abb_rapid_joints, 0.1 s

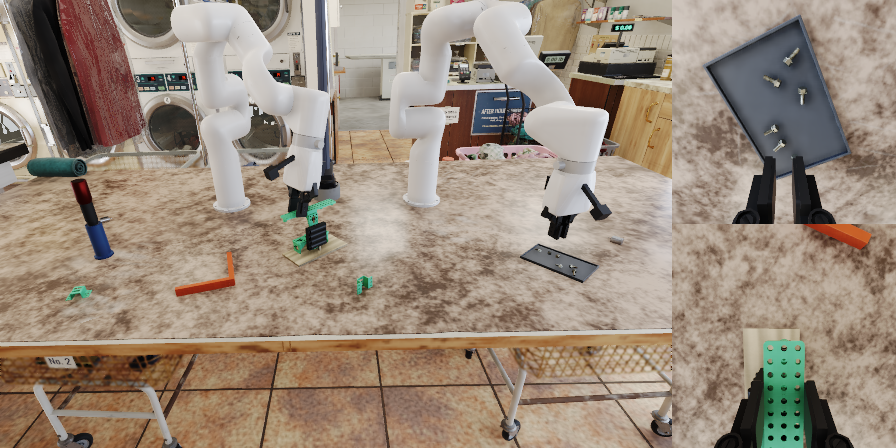R joints 63 1 -17 133 -20 50 -71, 389 -56 138, 17 -20 -97, -76 -65 0, 28. L joints -1 13 -32 129 11 41 -26, 448 584 86, 0 0 -100, 26 -97 0, 12. Camera 1271 55 525, -89 -2 -45, 0 100 -3
T_ROB_R: MoveAbsJ [63.1,0.5,-16.9,132.6,-19.6,50.2,-71.0], vmax, fine, tool0;
T_ROB_R: g_MoveTo 27.8;
T_ROB_L: MoveAbsJ [-1.0,13.2,-32.4,128.6,10.7,40.8,-25.9], vmax, fine, tool0;
T_ROB_L: g_MoveTo 11.9;

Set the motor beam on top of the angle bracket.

T_ROB_R: MoveAbsJ [62.9,0.8,-16.9,132.9,-19.7,49.6,-70.9], vmax, fine, tool0;
T_ROB_R: g_MoveTo 0.0;
